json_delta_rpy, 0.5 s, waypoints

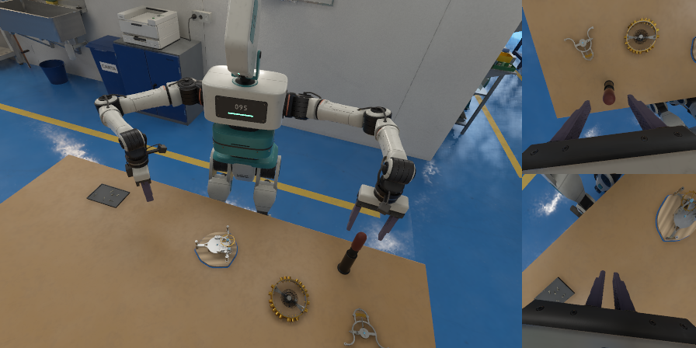R 440 -291 153, 0 1 -100, 86 52 0, 19. L 523 478 248, 1 0 -100, -20 -98 0, 88. Base. Camera 1089 166 954, -73 -5 -68, -13 99 7

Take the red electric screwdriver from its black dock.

{"right": {"position": {"x": 0.2, "y": 0.2, "z": -0.1}, "rotation": {"roll": 0.0, "pitch": 0.1, "yaw": -0.1}}, "left": {"position": {"x": 0.2, "y": -0.2, "z": -16.0}, "grip": 0.47}}
